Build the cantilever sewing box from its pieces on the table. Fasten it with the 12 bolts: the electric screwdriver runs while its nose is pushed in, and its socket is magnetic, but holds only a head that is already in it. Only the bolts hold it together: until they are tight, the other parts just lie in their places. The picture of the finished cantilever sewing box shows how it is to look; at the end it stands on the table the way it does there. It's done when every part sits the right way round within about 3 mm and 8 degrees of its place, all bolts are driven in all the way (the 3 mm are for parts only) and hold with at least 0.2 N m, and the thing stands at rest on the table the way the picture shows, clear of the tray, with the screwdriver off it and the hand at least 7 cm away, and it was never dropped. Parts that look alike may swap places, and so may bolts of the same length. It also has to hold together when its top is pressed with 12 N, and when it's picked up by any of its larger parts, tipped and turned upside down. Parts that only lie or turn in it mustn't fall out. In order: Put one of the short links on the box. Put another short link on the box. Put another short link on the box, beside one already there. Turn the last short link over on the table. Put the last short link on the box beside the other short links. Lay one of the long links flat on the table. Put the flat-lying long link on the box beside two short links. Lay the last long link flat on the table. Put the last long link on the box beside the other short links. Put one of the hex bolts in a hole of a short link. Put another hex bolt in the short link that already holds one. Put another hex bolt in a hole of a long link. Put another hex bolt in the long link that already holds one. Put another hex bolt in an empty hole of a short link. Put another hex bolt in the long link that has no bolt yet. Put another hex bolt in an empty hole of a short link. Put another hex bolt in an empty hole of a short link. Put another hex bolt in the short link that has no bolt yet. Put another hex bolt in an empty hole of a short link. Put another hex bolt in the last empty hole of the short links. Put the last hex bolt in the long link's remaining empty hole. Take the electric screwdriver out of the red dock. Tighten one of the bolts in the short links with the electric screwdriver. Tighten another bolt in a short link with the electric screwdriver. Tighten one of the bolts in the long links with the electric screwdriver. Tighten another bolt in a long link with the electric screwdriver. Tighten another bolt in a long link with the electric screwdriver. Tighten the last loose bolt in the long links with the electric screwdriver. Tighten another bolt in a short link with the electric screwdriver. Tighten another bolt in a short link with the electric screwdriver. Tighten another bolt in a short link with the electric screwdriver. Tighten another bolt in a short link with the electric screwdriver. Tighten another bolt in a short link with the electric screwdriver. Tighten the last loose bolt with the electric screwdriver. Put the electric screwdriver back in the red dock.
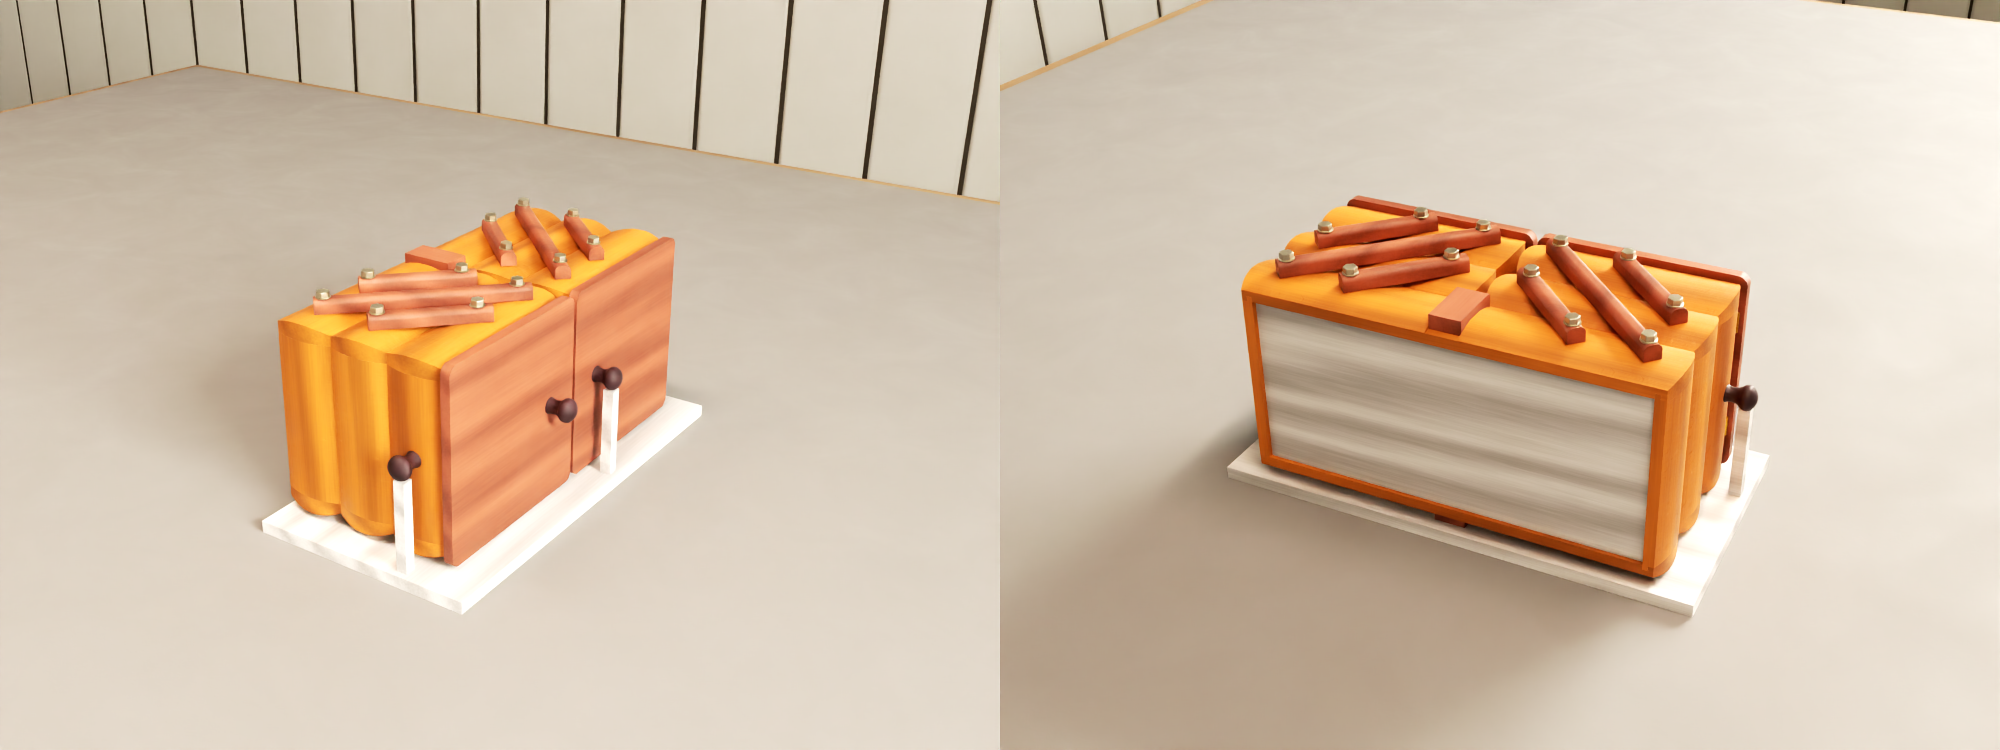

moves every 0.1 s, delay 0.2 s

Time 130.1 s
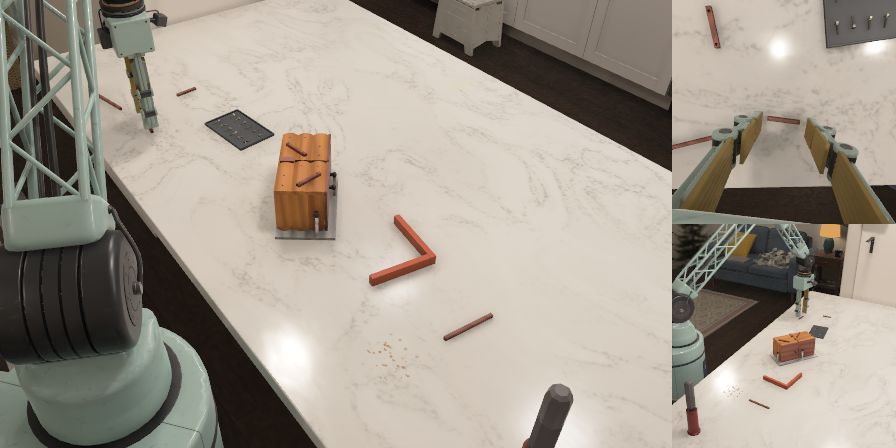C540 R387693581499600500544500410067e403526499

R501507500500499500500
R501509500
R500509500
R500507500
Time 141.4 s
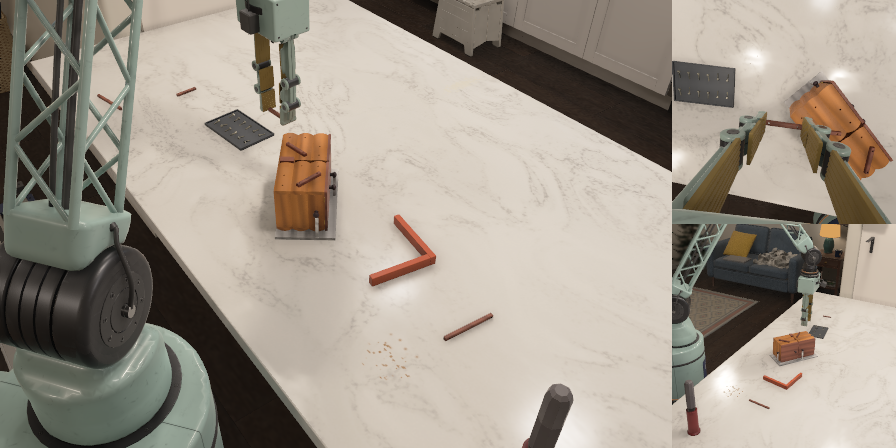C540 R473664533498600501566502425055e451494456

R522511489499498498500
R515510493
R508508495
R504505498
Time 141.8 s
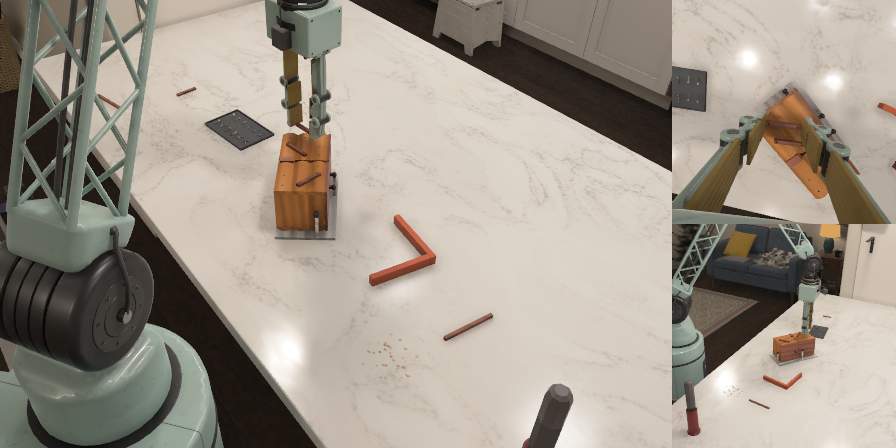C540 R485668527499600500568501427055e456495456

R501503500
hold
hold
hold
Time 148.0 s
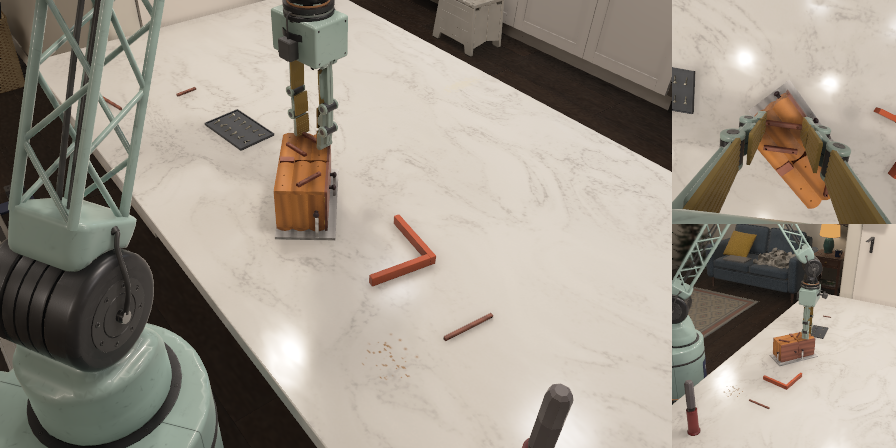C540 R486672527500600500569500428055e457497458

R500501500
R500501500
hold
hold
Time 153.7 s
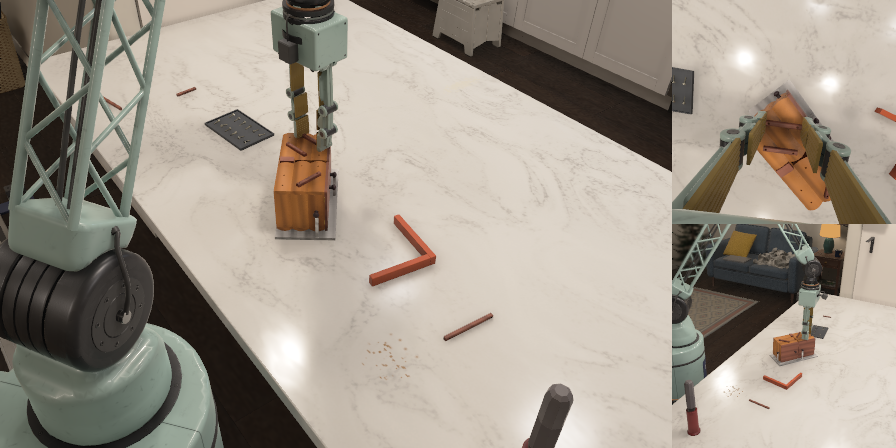C540 R486673527500600500569500428058e458497458

hold
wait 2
R500499500
R500498500
R500496500500500500503
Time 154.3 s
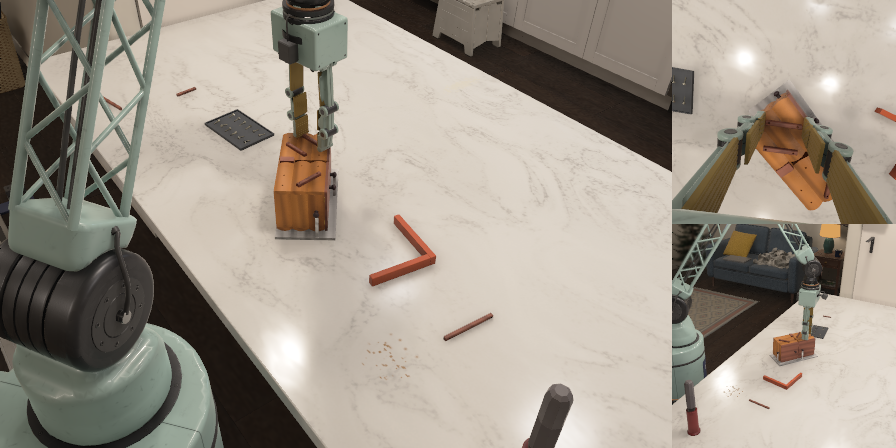C540 R486672527500600500569500428059e458497458

R500494500
R500492500500500500507
R500491500
R500491500
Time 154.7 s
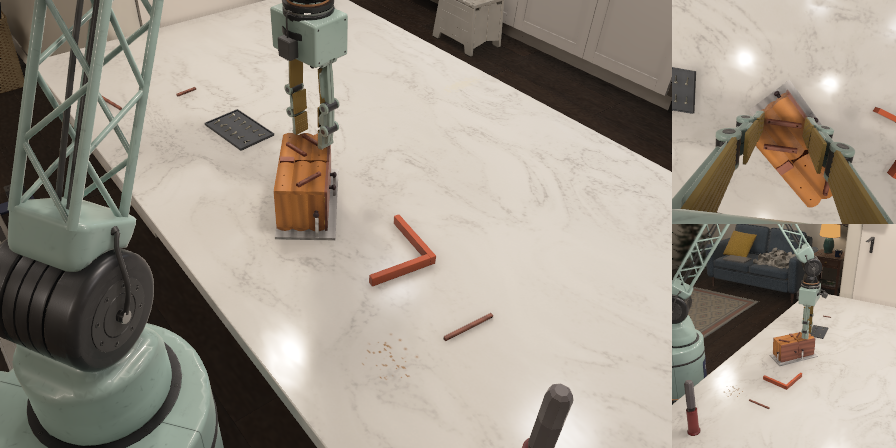C540 R486670527500600500569500428066e457496457

R500493500
R500495500
hold
R500499500500500500504
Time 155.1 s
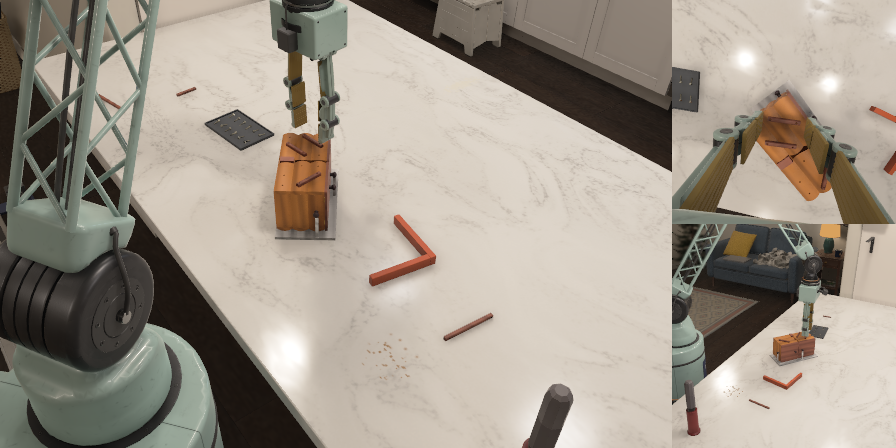C540 R486667527500600500569500428066e456495455

hold
hold
hold
hold
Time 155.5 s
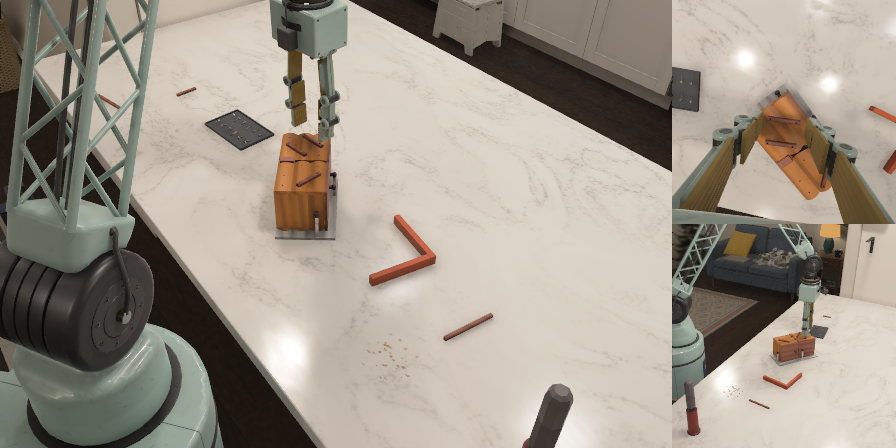C540 R486667527500600500569500428070e456494455

R500500500500500500497
hold
hold
hold
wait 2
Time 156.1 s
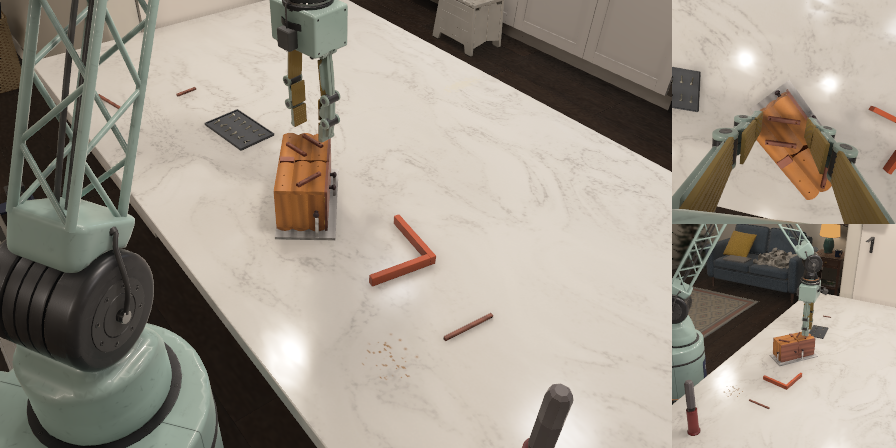C540 R486667527500600500569500428067e456494455

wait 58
R498499502500501500500
R496497505500503500500
R491495510500506500500
R487493515500509500500
R481492522500513500500
R475491527500517500500
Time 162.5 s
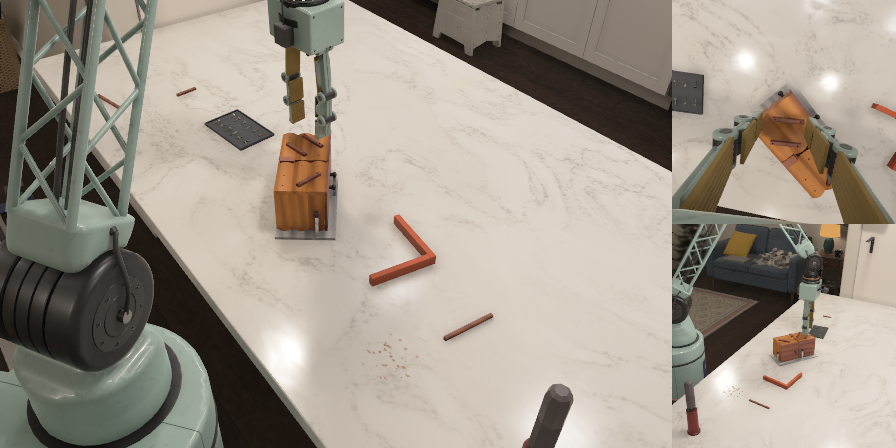C540 R484665529500600500566500424067e455494455

R470493533501520500500
R468495535501521500500
R467498537501522501500
R466499538501523501500
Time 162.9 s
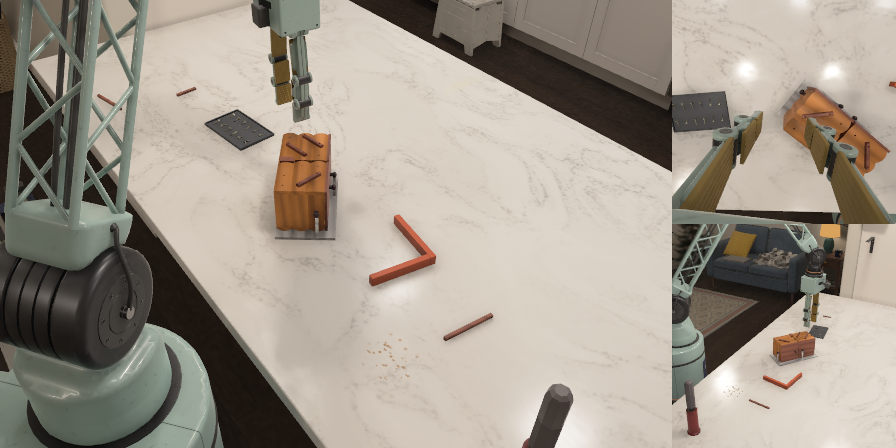C540 R472661542501600500542500409067e447496461

R467503538501523501500
R467506538501523501500
R467509538502522501500
R466511538502522501500
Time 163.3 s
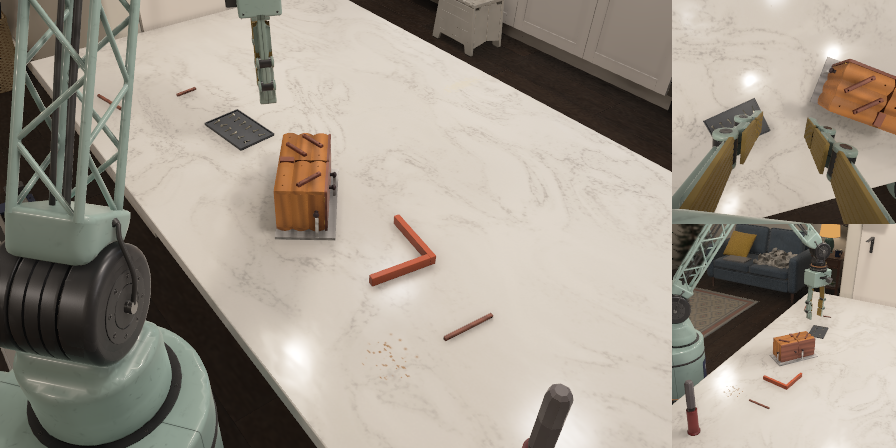C540 R460661556501600499513499401067e442500469

R467514537502522501500
R467516537502522502500
R468518535502521501500
R468521535502521501500
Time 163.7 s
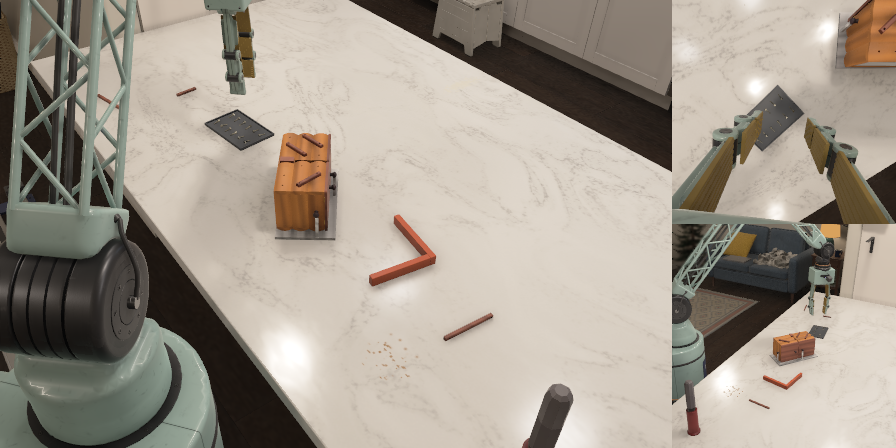C540 R444667574500600499475499403067e434511484

R469524534502520501500
R471525533502520501500
R473526530502518501500
R476526527503516501500
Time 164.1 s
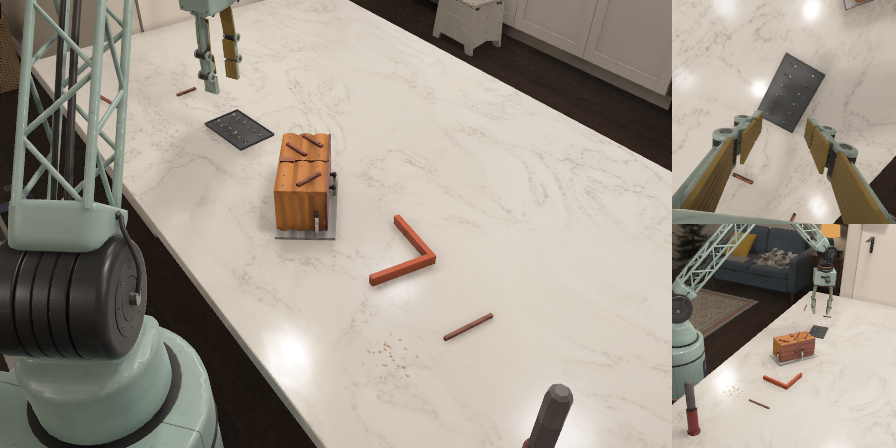C540 R432674587500600499450499414067e428519494

R481523522503513501500
R485519517502511501500
R491514512502507501500
R494510507502504500500
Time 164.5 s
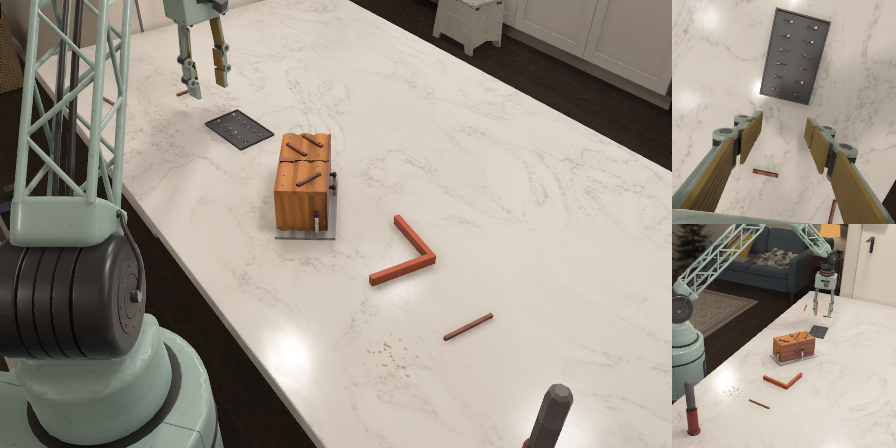C540 R420685599499600499429499430067e422532506

R497504504
hold
hold
hold
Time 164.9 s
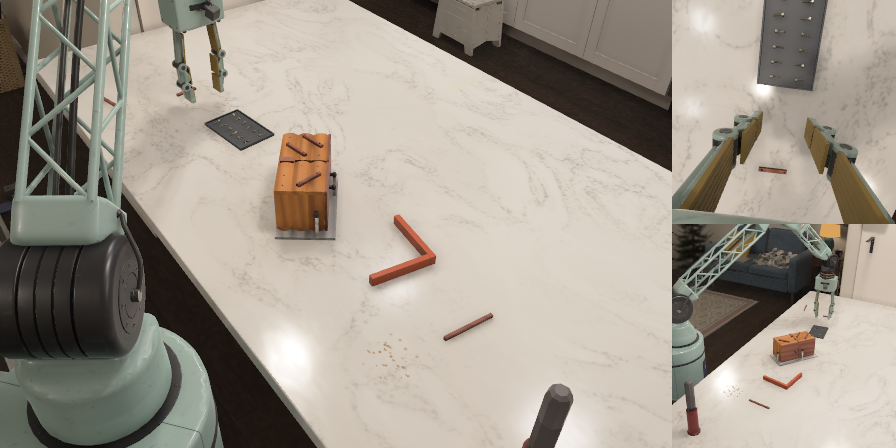C540 R418689602500600500425500434067e421534508

hold
hold
hold
hold
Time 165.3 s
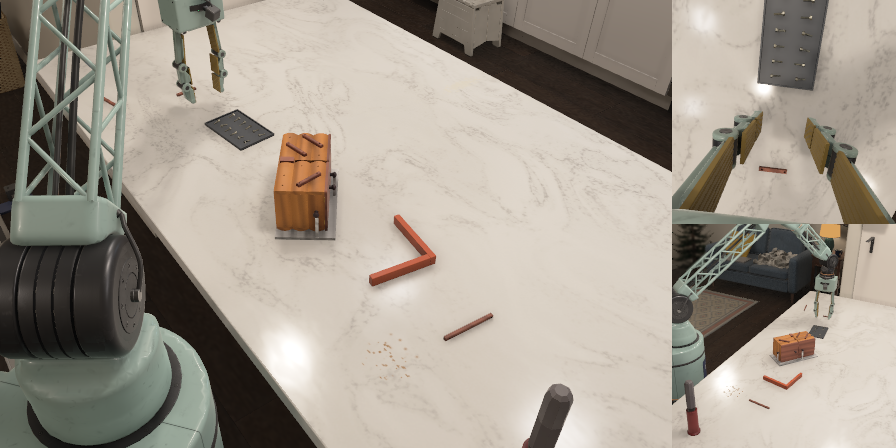C540 R418689602499600501425500434067e421534507

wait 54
R499500501
R497501504
R493502508
R490504513
R486505518
R483505522
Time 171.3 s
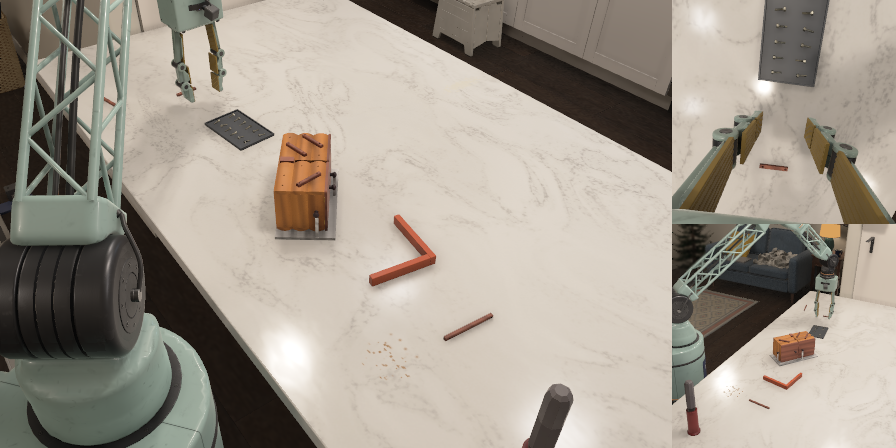C540 R416689604499600501425500434067e419536509

R481505525
R481506525
R484506522501499501500
R487504517
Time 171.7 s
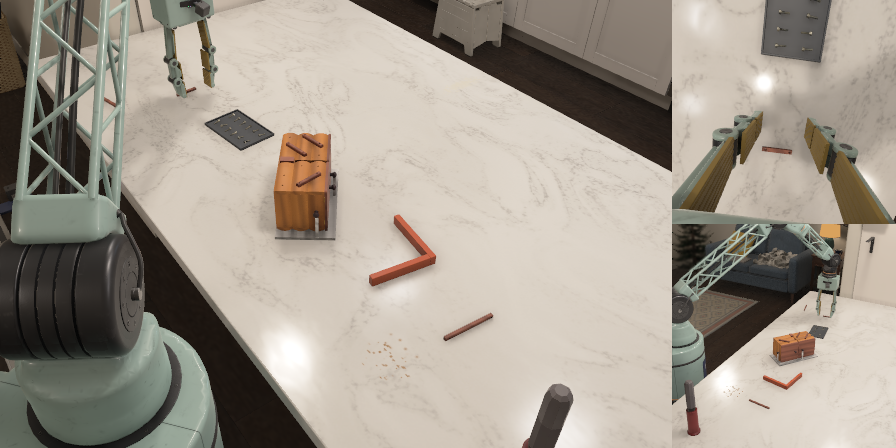C540 R410691612499600500425500434067e416543514

R492503512
R494502508
hold
R499500501
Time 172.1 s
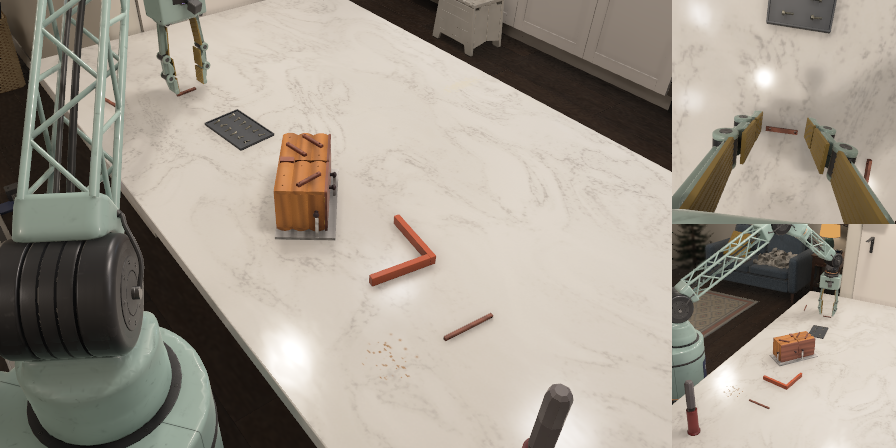C540 R404693620499600500425499433067e413550519

hold
hold
hold
hold
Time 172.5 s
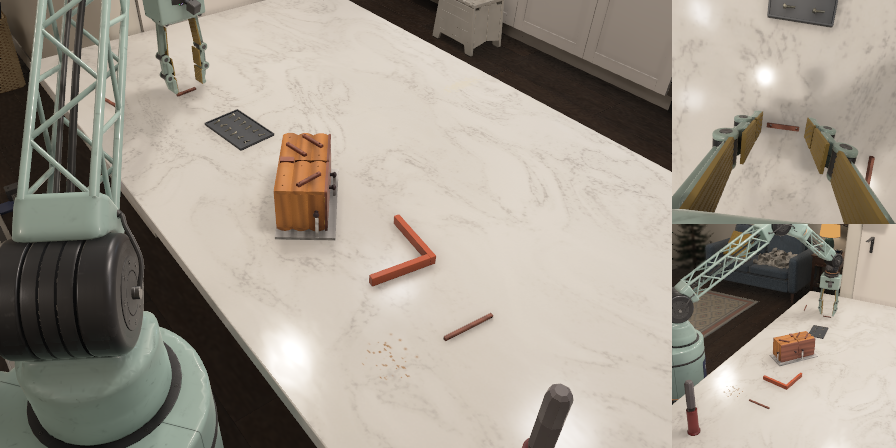C540 R403693621499600501425499433067e413550519

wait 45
R500501500
R500502500
R500504500
R500507499
R500509499
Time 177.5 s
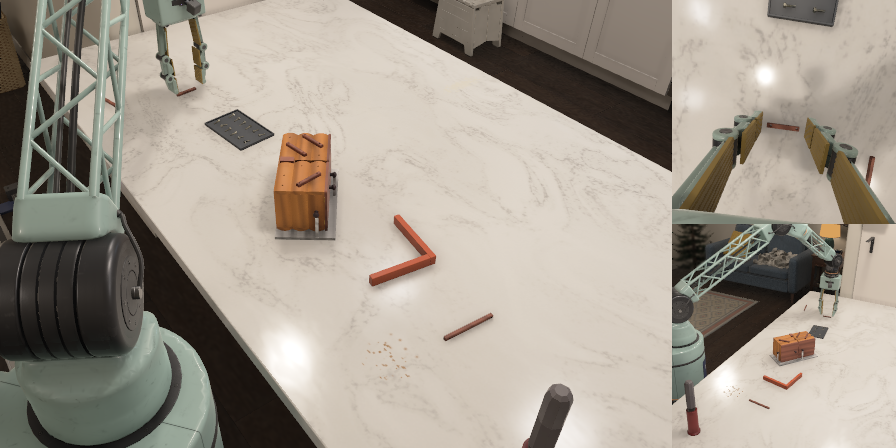C540 R403694621499600501425500433067e413551519

R500509500
R500507500
R501506500
R501504500
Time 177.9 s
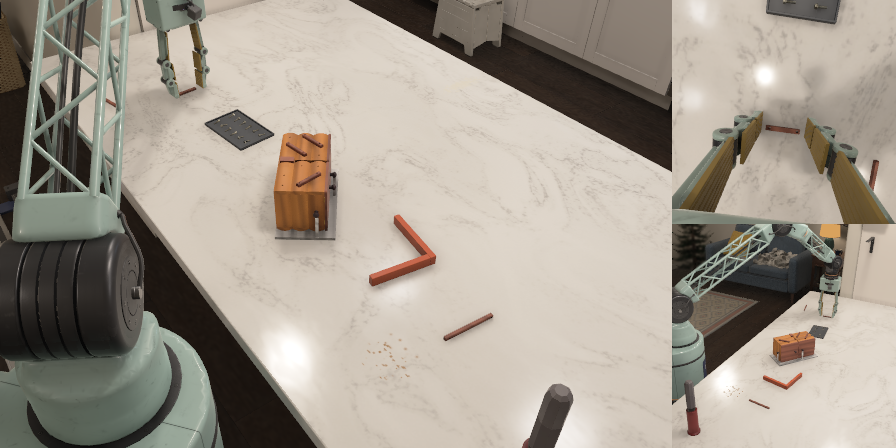C540 R403697621499600501425499433067e413552520

R500502500
R500501500
R500500500500500500485
hold
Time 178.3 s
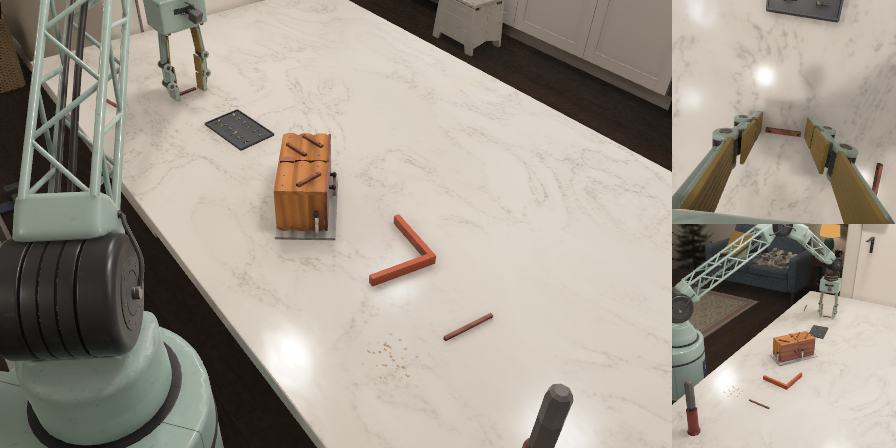C540 R403699621499600501425500433067e413553520

hold
hold
R500500500500500500495
hold
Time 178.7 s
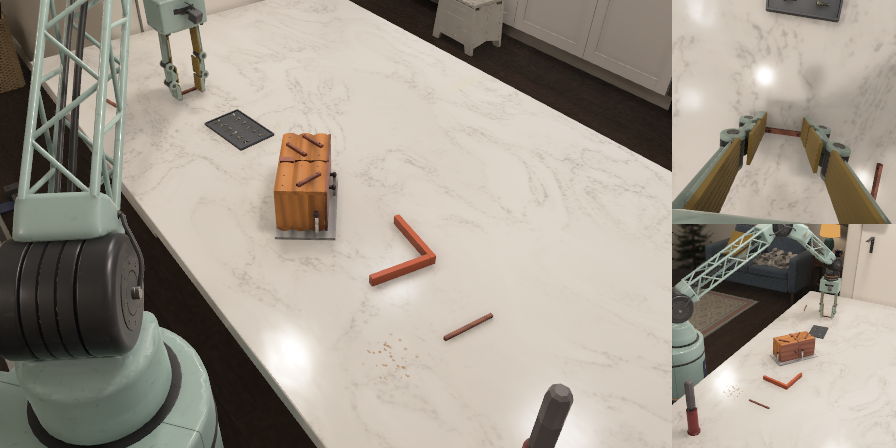C540 R403699621499600501425499433055e413553520

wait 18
R500498500
R499495500500499498500
R499492500499497496500
R499491500497494492500
R498490500496491488500
R497490500495489485500
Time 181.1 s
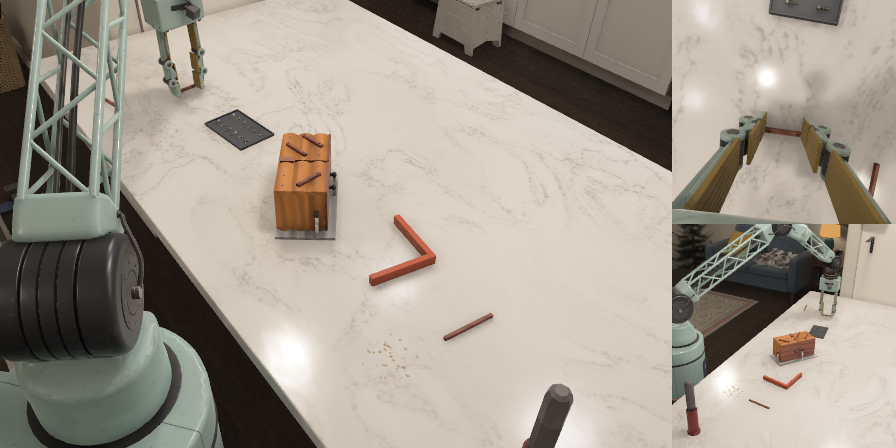C540 R403696621503600499429502430055e410553520

R497491501495487482500
R498493501495487481500
R497495501495487481500
R497497501495486481500
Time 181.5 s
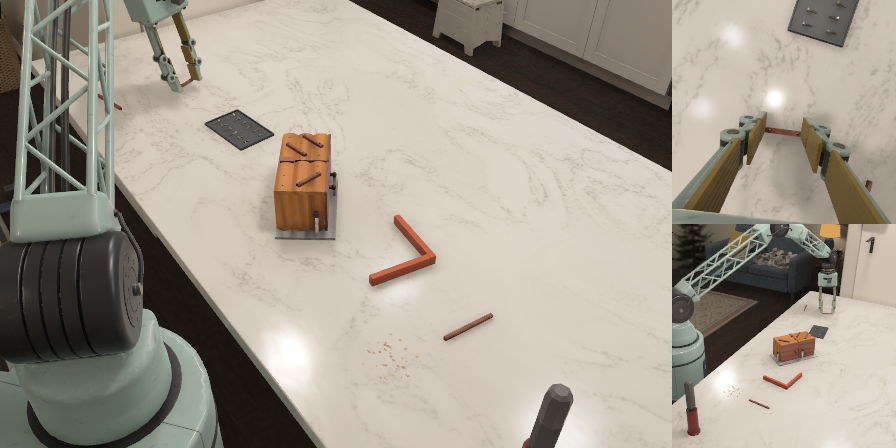C540 R402692621525597495444511418055e399558521

R497498501494486481500
R497499500495487481500
R497500501495487481500
R497500501495486481500
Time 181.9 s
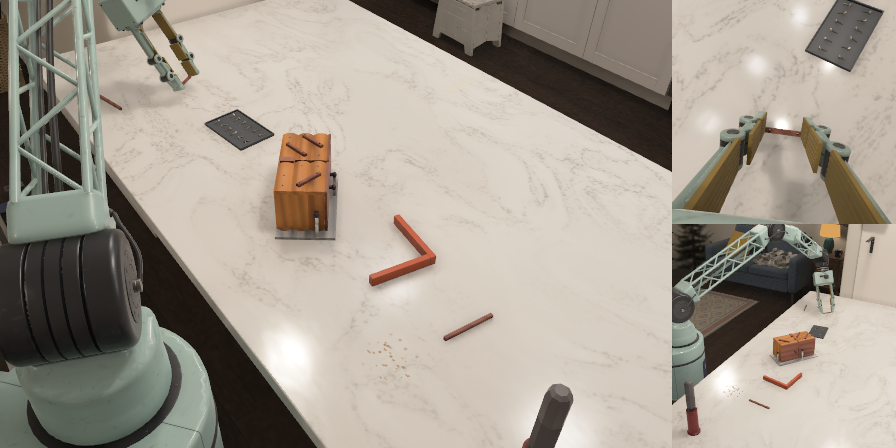C540 R400691621548587495464515408055e387565523

R497502501495486481500
R497503501495486481500
R496504501495486481500
R497506501495486481500
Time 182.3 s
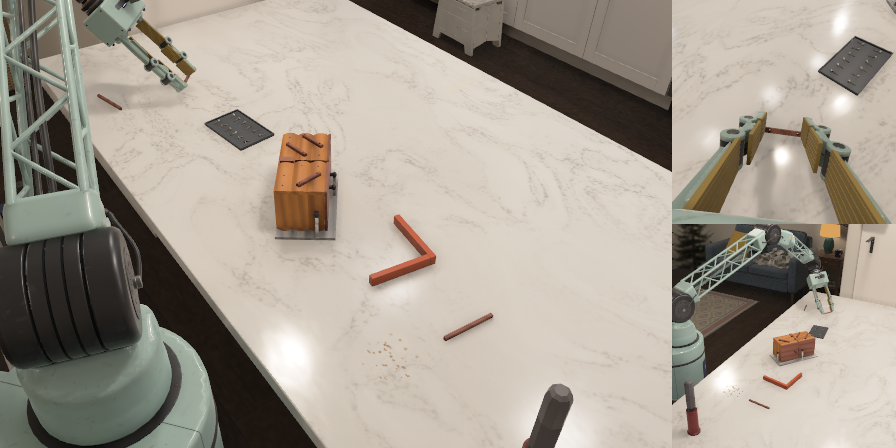C540 R399692621569573501487514402055e375573523

R497507500496486481500
R497509501496487482500
R496510500496488484500
R497510501496490487500
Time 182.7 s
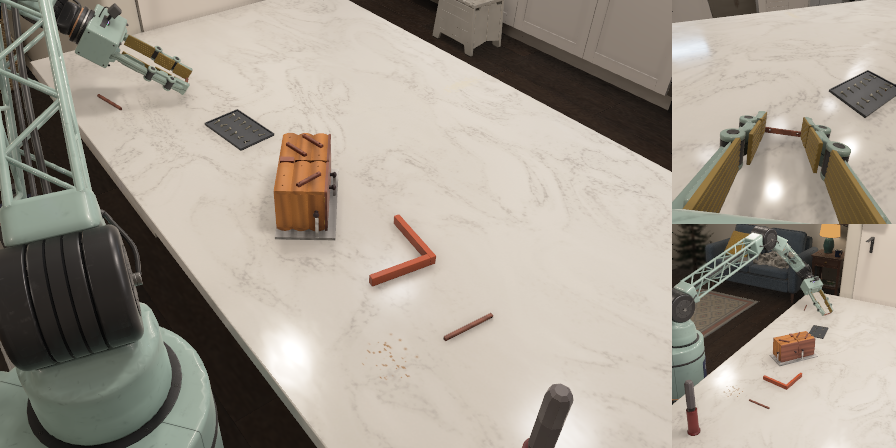C540 R398694621582556510507509401055e368579523

R498510500498493491500
R499509500499496495500
R500506500
R500503500
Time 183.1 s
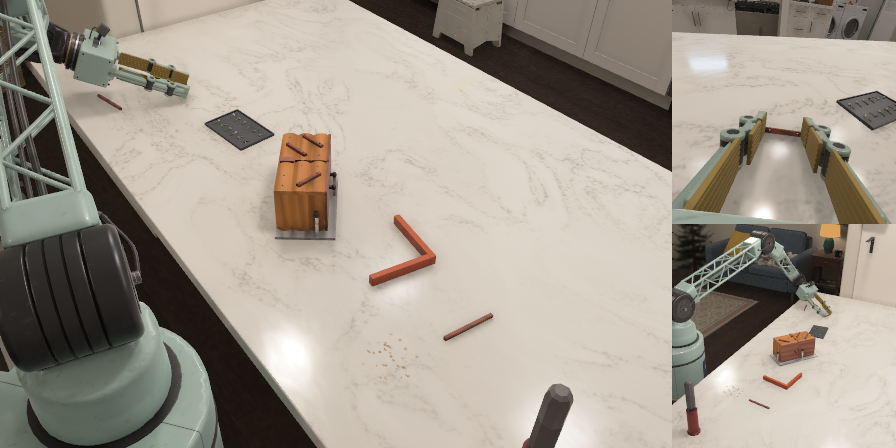C540 R397699621588543519520502402055e361587523

hold
R501501500500500500500
R500501500500500500514
R500501500500500500512
hold
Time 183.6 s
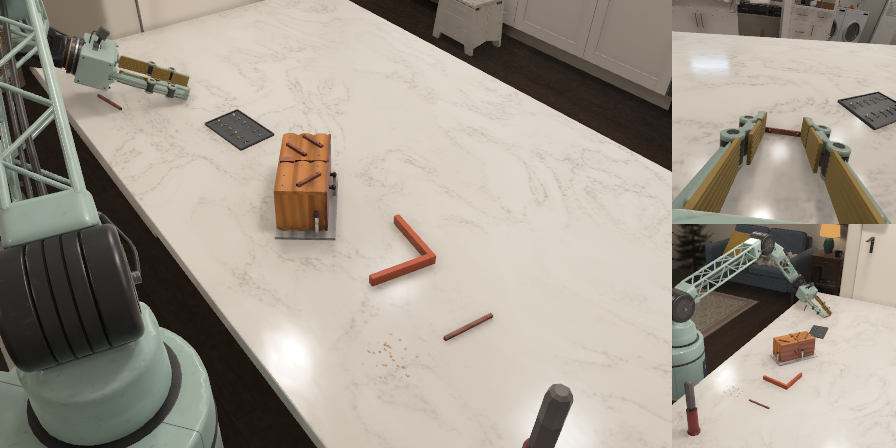C540 R397700621589542519521501402055e360589523

hold
hold
hold
hold
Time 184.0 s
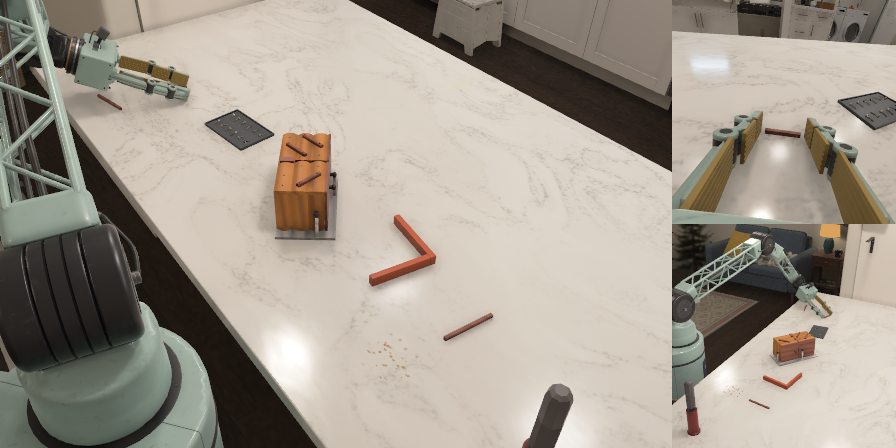C540 R397700621589542519521501402067e360589523

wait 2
R500499499
R499496499
R498493500
R497491500
R497492500
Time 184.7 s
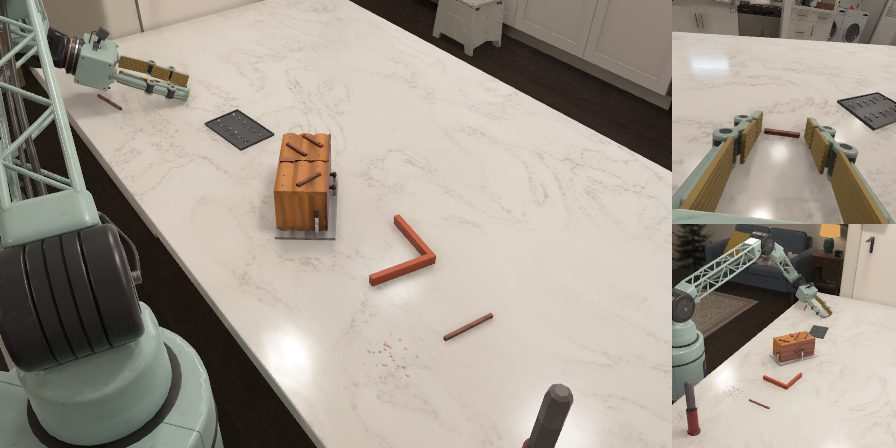C540 R396699621589542520521501402067e360588522

R498494499
hold
hold
hold
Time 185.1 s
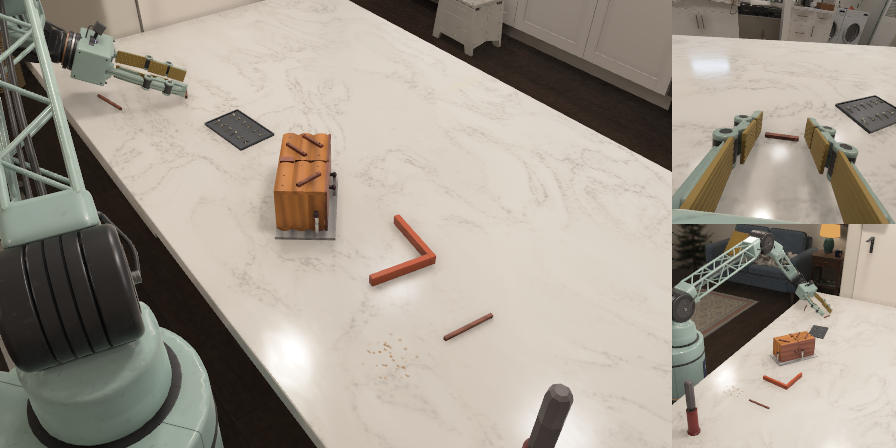C540 R395696621589542520521501402067e360586522

hold
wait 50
R500499500
R500498500500500501500
R501497500499500504500
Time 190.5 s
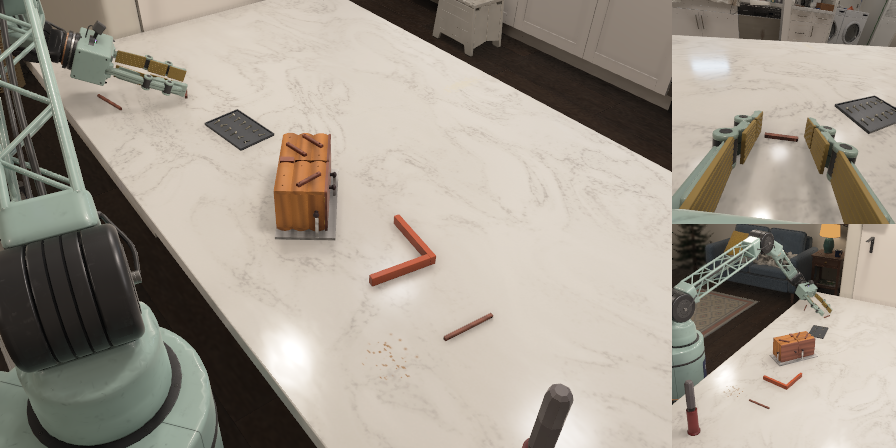C540 R395696621589542519521501402067e360586522

R502495501498500508500
R504492501497500512500
R505490501496500517500
R506490501495500521500
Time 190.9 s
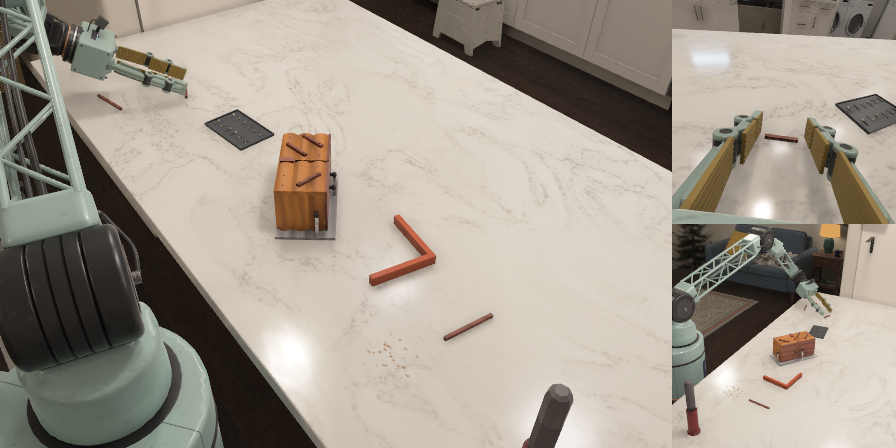C540 R396694621585549519521501402067e362582521

R506491501495500525500
R506493501495500527500
R506494501494500528500
R506497502493500528500
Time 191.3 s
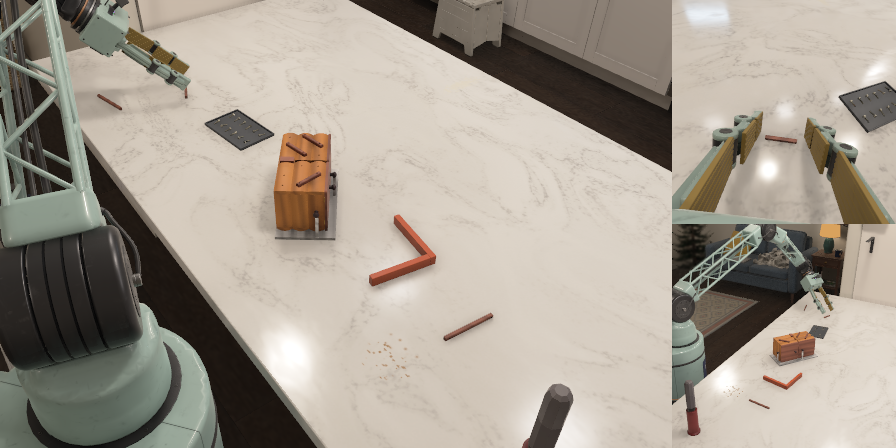C540 R399690622565575515521501402067e377561517

R507500502494501528500
R507504502494501529500
R507505502494500527500
R506508503495500525500
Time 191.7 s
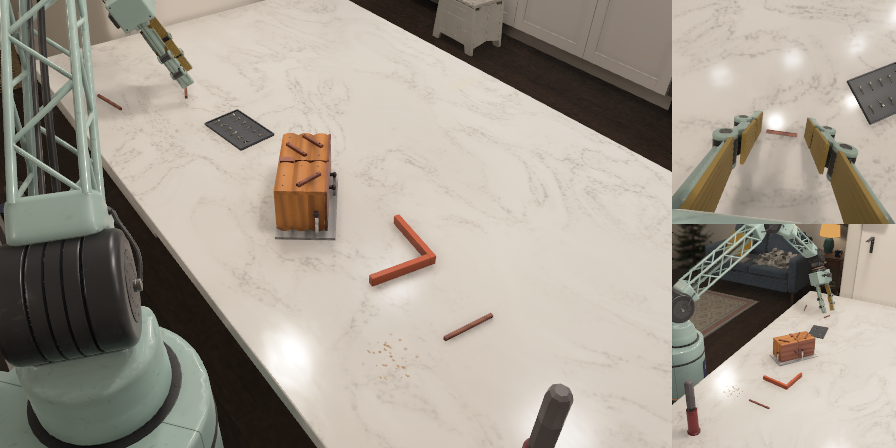C540 R401689622533594507520500402067e395551517

R504508502496500521500
R504507501497500517500
R503506500498500512500
R502504500499500508500
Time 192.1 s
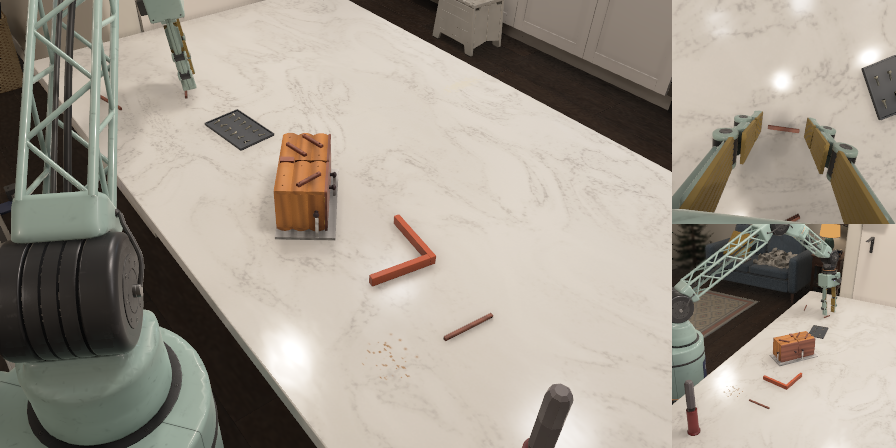C540 R403692623506600501521500402067e409552519

hold
R500501500500500502500
hold
hold
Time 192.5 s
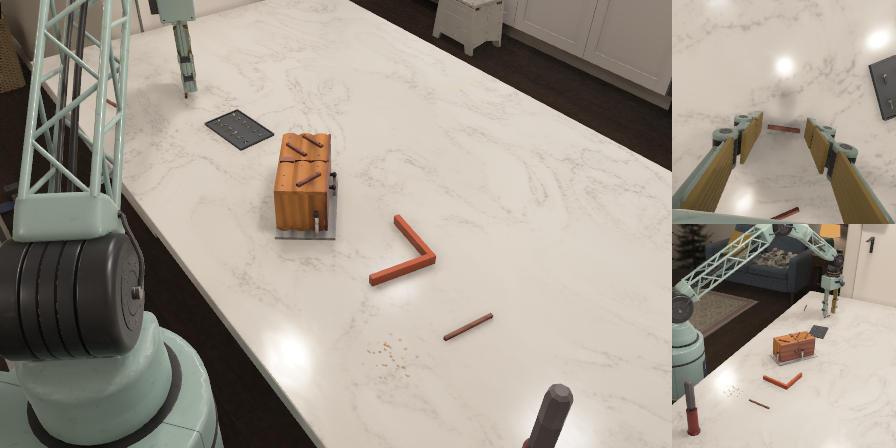C540 R404693623499600500521501402067e413552520

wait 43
R500501500
R500502500
R499505499
R499507499
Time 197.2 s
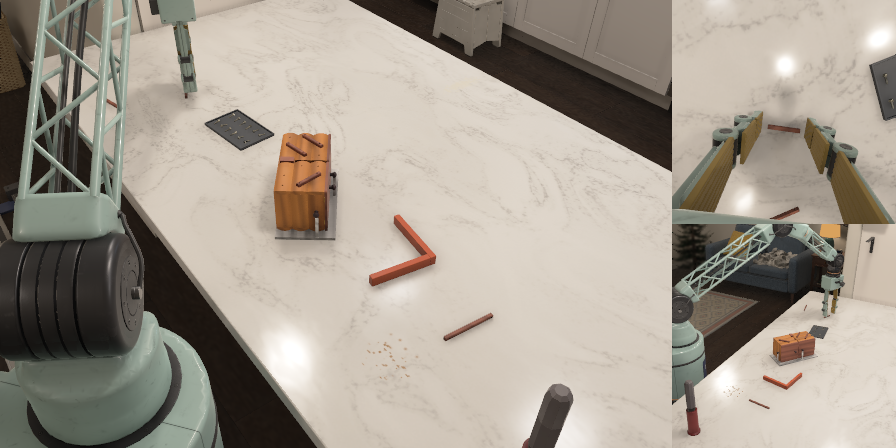C540 R404693623499600500521501402067e413553520

R499508499
R500508500
R500507500
R500506500
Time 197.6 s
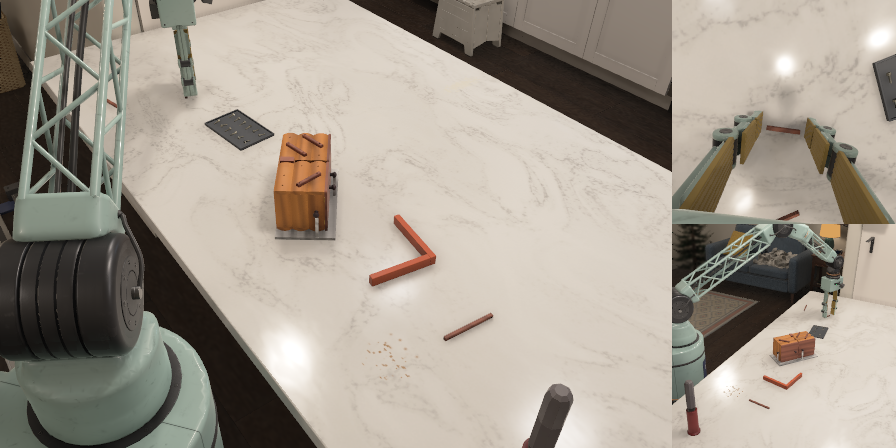C540 R404696623499600500521500402067e413554521

hold
R500502500
hold
R500501500500500500485
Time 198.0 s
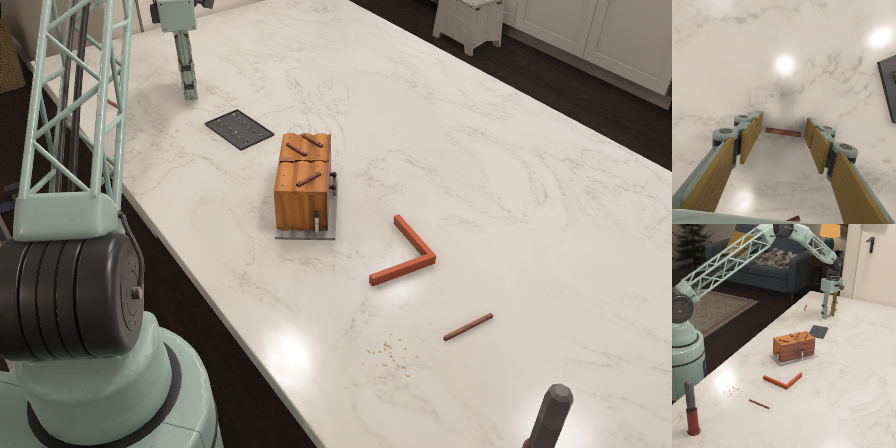C540 R404698623499600500521500402067e413555521

hold
hold
R500500500500500500495
hold
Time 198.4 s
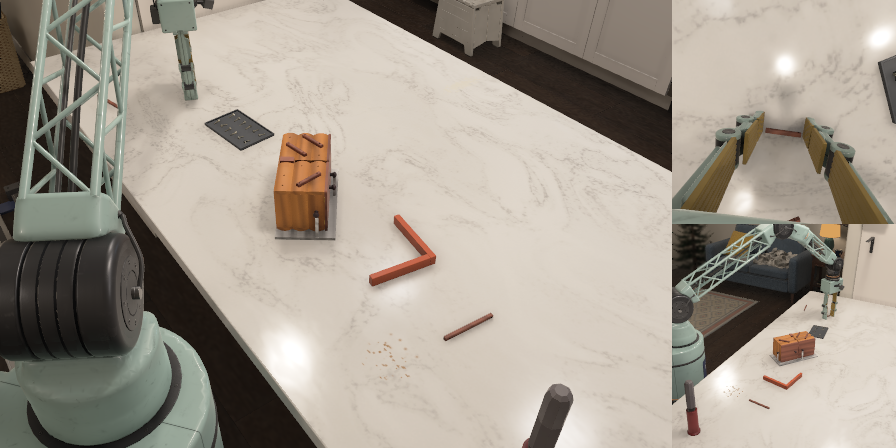C540 R404699623499600500521501402054e413555522

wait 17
R500499500
R500498500
R499496499500500498500
R499495499501500495500
R498495499502500489500
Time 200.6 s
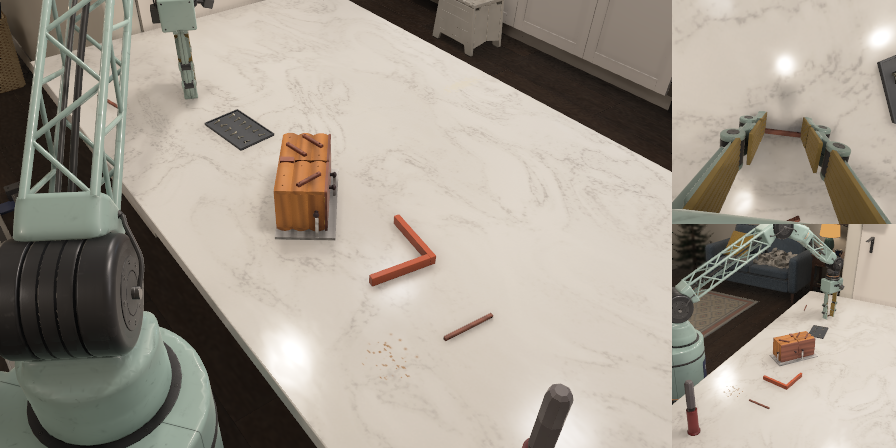C540 R404698623500600500521500402054e413554521

R497497500503500484500
R495499500504500479500
R495499499505500477500
R494499499506500475500
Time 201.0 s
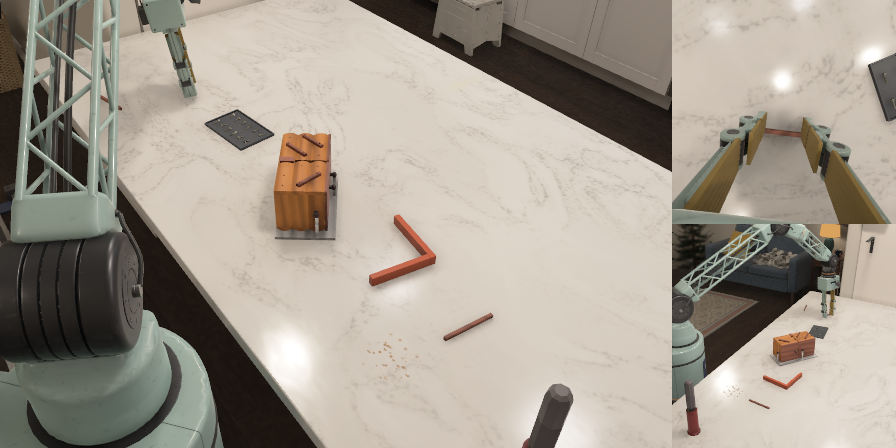C540 R403697623514599503521500402054e407553520

R495499499506500475500
R494500500505500475500
R495499500505500475500
R495500500505500475500
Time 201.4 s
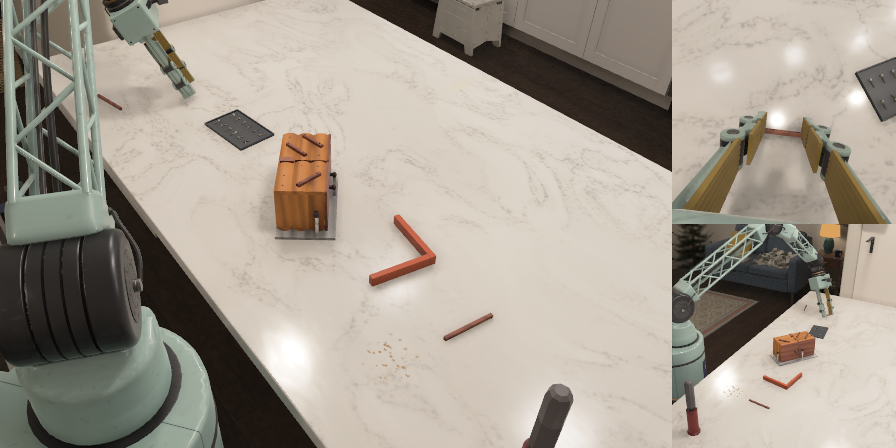C540 R401697622544589510521501402054e391555518

R495500499505499476500
R495502500504499481500
R497503500503500486500
R499504500502500491500
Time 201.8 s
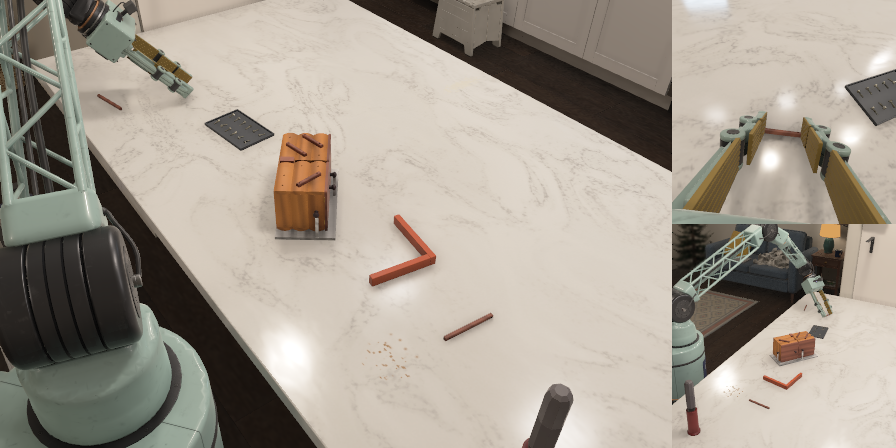C540 R398697621569571516521501402054e375566519

R499505499
R499503500
R500502500
hold
